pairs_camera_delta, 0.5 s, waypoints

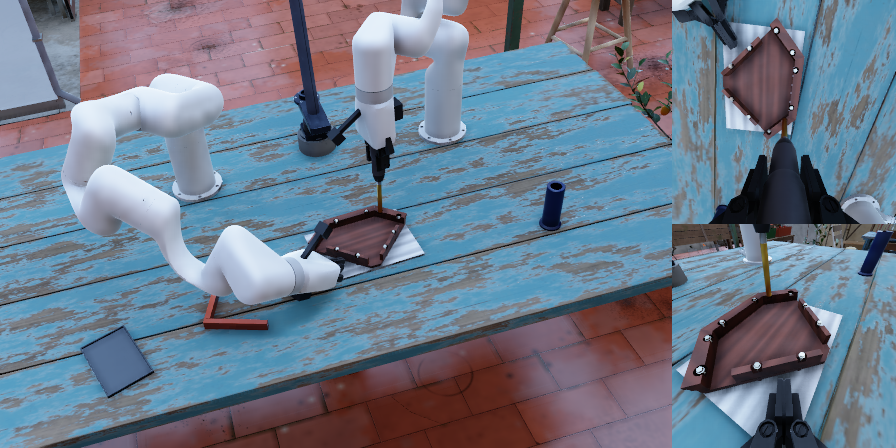R -2 90 1524, 59 -8 80, 76 39 -52, 0. L 90 -149 1536, 8 75 66, -43 -57 70, 33. Camera 1113, -7 -74 -67

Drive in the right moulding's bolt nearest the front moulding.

R: position x=-1 y=+7 z=+7 rotation rx=-0.3 ry=-0.2 rz=+0.7 | L: position x=+1 y=+3 z=+4 rotation rx=+0.3 ry=+0.1 rz=+0.0 grip=-33
